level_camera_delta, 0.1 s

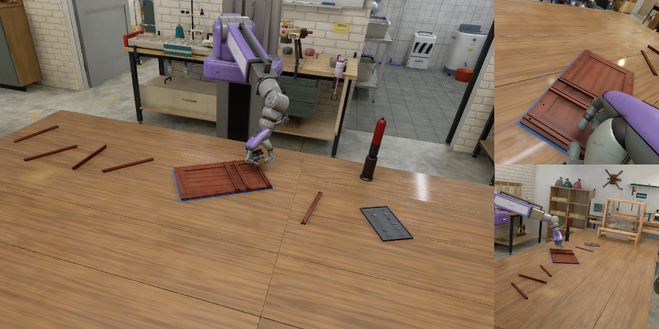R 85 623 1031, 28 93 -22, -92 21 -33, 6, tips 18 30 104, 18 66 106, 6 36 87, -9 32 79, -18 32 70. Base. Camera 663, 3 52 86, 100 -5 0

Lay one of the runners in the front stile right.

R500483500498500502499t500500500i500499500m500500500r500500499l500501500
